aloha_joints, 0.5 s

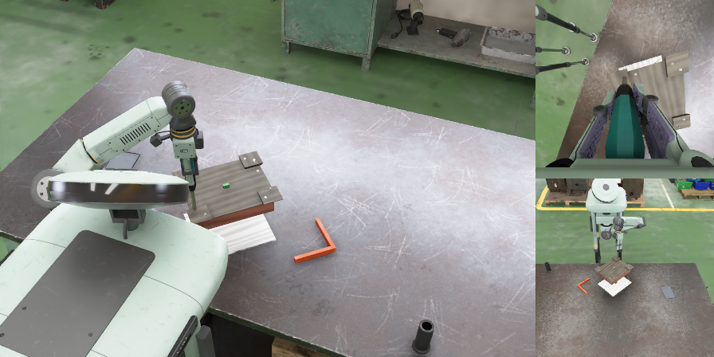R joints -83 112 53 114 52 111 -162, 543 106 333, 0 -1 -100, 89 45 0, 27. Torso joints 615. Base. Camera -470 -560 1448, 67 29 -69, 39 -92 -1
[-1.455, 1.953, 0.918, 1.987, 0.915, 1.936, -2.826, 0.22, 0.615, 0.000, 0.000, 0.000]

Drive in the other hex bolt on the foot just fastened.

[-1.471, 1.965, 0.935, 1.996, 0.912, 1.909, -2.812, 0.00, 0.614, 0.000, 0.000, 0.000]
